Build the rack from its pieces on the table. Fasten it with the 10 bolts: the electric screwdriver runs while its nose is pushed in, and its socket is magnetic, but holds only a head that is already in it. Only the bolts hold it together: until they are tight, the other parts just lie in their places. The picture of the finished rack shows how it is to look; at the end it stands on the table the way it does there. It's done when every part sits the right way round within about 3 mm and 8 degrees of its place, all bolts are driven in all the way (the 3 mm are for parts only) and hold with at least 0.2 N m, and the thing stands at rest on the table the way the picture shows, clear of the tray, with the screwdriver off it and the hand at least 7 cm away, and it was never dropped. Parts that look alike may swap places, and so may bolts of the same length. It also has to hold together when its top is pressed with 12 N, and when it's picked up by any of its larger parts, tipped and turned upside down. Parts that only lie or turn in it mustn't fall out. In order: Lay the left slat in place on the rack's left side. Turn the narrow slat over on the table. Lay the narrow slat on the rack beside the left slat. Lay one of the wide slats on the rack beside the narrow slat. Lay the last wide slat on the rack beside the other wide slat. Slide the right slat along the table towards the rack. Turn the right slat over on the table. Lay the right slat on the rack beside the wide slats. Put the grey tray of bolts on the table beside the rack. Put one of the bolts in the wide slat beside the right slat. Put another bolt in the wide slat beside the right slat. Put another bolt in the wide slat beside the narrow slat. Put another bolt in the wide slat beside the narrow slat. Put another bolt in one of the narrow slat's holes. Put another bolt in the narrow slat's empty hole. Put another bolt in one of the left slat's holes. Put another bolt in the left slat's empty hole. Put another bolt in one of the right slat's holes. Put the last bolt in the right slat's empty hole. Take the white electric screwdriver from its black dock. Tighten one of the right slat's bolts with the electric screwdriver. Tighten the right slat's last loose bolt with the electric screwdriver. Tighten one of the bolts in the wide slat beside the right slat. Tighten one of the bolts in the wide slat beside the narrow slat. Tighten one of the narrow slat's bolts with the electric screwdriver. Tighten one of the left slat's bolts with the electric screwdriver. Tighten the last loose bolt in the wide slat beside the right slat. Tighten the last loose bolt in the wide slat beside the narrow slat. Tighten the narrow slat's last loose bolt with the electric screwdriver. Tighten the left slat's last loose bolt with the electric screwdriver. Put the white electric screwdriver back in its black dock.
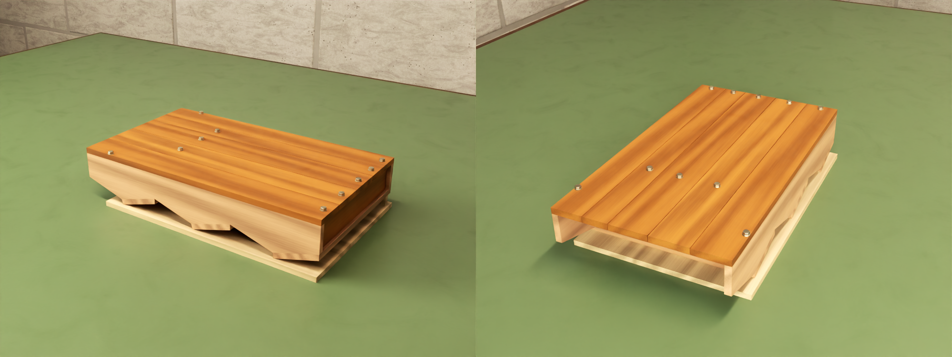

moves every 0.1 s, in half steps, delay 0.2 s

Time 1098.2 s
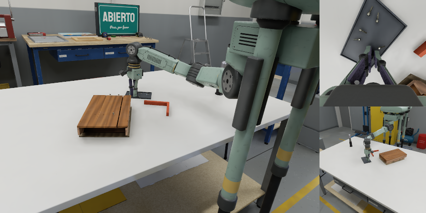C523 R470607543500600501554501416006e548565503

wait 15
R500498500
R500488498
R499474494500496500500
R496466480500484500500e503476506
R493466465500472498500e511464509
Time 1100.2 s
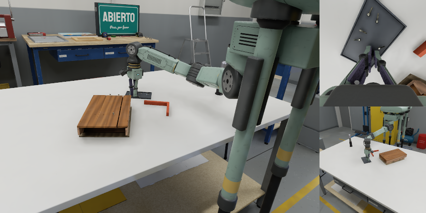C523 R470605543500600501554501416006e548564503

R492468451498466498500e515458511
R489470443498464500500e515454509
R489470441498462500500e515448509
R491472445498464500500e511446507
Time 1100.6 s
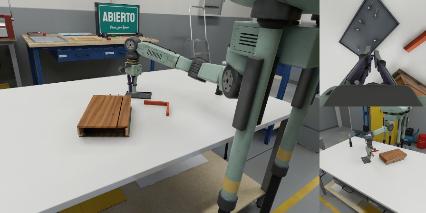C523 R468598535501600501570500428006e551556505

R491478445496462498500
R489476445498462500500e498474502
R489478443498462500500e498468502
R489476445498462498500e496464500
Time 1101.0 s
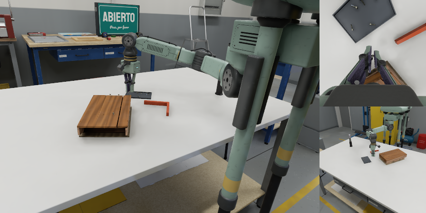C523 R466593523501600501586499450006e553548506

R489472443498462498500
R489476441498462500500e490480497
R489478441498462500500e492466497
R489478441498462498500e488462495
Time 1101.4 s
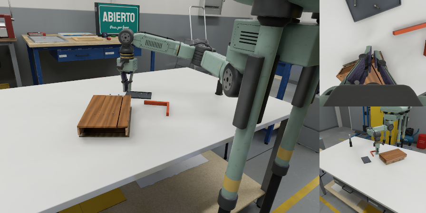C523 R464588511502600501597499475006e551542506

R489478443500462500500
R492492451500464500500
R493500461498466500500
R493510465498470498500
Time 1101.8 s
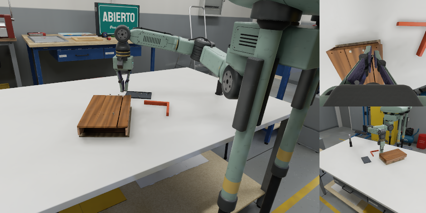C523 R462584499502600501600498503006e549537505

R494522475
R497532486500494500500
R501530494e502510502
R500520498
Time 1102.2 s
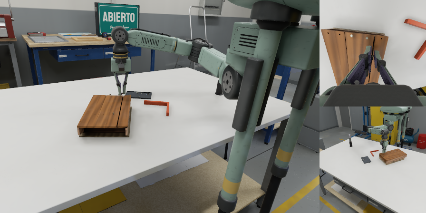C523 R460587493502600501598497519006e547540505

R500510500
hold
hold
hold
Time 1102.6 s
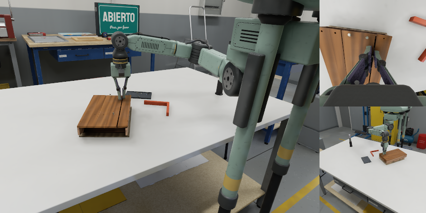C523 R460591492502600501598498520006e548541505

hold
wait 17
R502502500
hold
R500502500500500500514
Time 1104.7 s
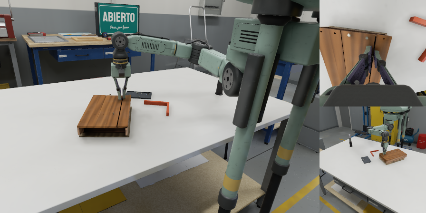C523 R460591492502600501598498520006e548541505

R500500500500500500505
hold
hold
hold
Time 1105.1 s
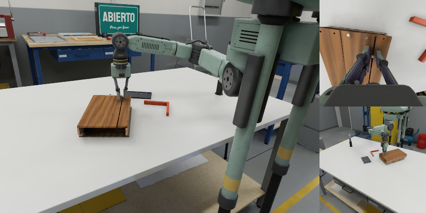C523 R461591492502600501598498520010e548541506

R500500496
R501500494
hold
hold
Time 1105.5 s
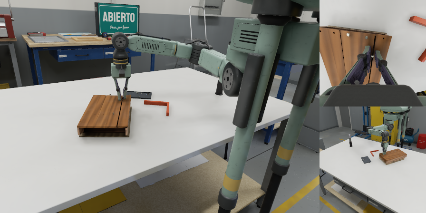C523 R461591492502600501598498520011e548541506

hold
hold
Re483590492
hold
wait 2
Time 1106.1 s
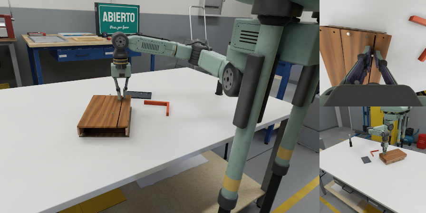C523 R461591491502600500598498520011e546553505

hold
hold
hold
hold
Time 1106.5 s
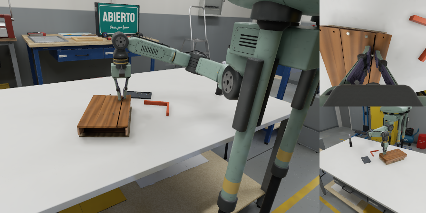C523 R461591492502600501598498520011e546552505

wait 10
R500500498
hold
R500502498
R500504500
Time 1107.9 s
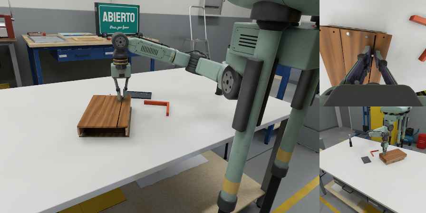C523 R461591491502600501598498520011e546552505

R500506500
hold
R500504500
hold
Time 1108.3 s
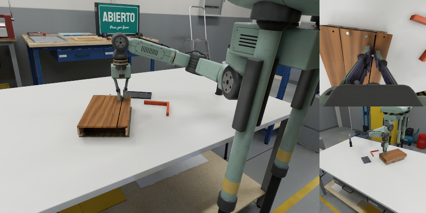C523 R461591491502600501598498520011e546553505

hold
hold
Re487550491
hold
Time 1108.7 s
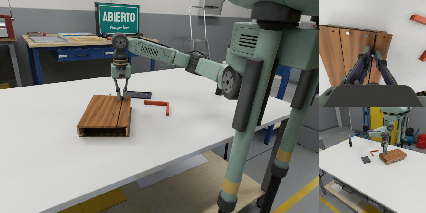C523 R461591491502600501598498520011e546553505

hold
hold
hold
hold
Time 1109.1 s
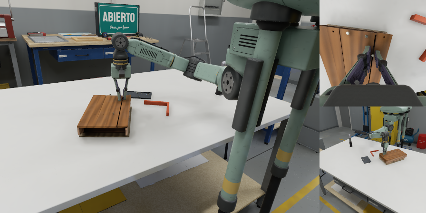C523 R461591491502600501598498520011e544559504

hold
hold
hold
hold
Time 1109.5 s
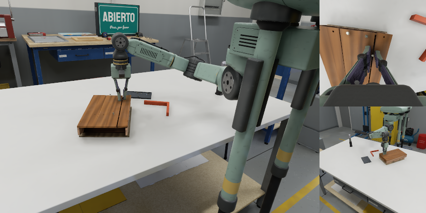C523 R461591491502600501598498520011e544559504

hold
hold
hold
hold
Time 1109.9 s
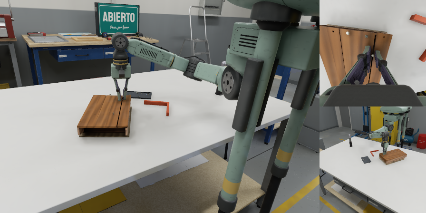C523 R461591491502600501598498520011e544559504

R500504500500500500496
hold
hold
hold
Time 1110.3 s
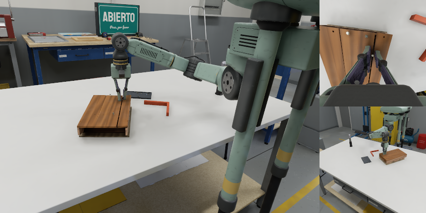C523 R461591491502600501598498520006e544559504

hold
hold
hold
R498498500
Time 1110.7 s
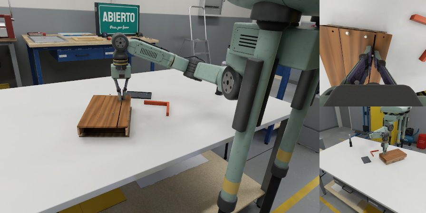C523 R461591491502600501598498520005e544559504

R498494500
R500488500
R502484500
R500482500
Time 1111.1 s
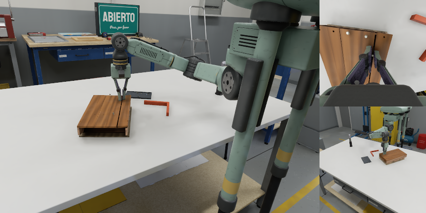C523 R461591491502600501598498520005e544558504

R500486500
hold
hold
hold
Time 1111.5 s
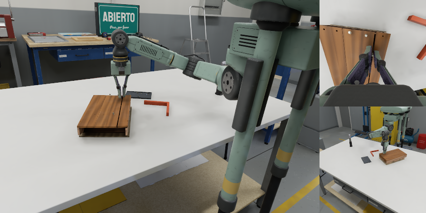C523 R461587491502600501598498520005e543557504

hold
Re487534491
hold
hold
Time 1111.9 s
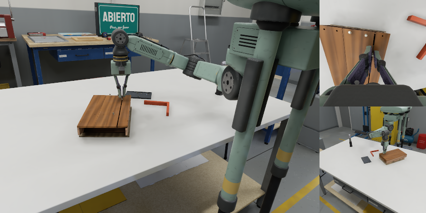C523 R461587491502600501598498520005e543559503

hold
R500500500
hold
hold
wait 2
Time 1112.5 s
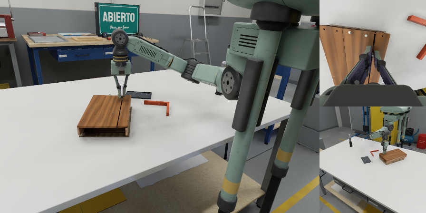C523 R461587491502600501598498520005e542561503

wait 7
R498496498
R497484488e500476504
R494476471e499452506
R487476443e494432505
R477484418500500502500e484422501
R472496403e474420494
